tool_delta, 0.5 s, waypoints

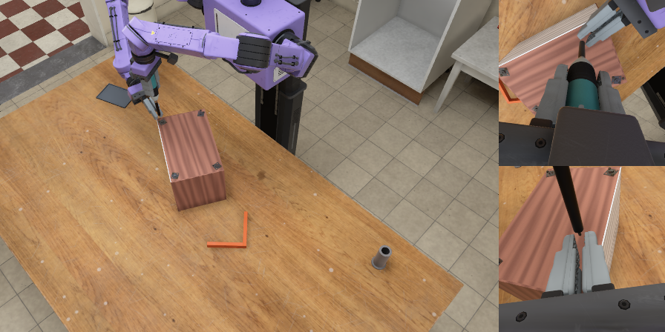R -320 1124 1037, 54 40 -74, -81 0 -59, 9. L -311 987 1023, 0 100 0, 34 0 94, 31. Base. Camera 2122, 0 81 59, 100 0 0

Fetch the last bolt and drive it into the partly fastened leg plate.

R495508420500500500551 L434474483500500486469 B500500500
